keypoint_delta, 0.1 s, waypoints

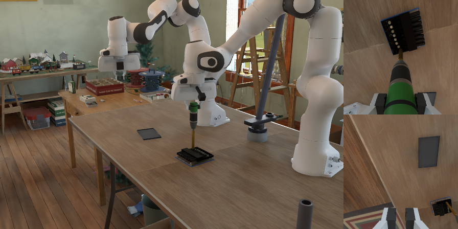R -260 313 1646, 0 100 0, 97 0 24, 12. L 91 412 1442, -2 100 -1, -96 -2 -29, 35. Camera 635, -1 30 96, 100 2 0

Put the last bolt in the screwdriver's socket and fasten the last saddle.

R500500500500500499500500500 L500507500534500510467499490
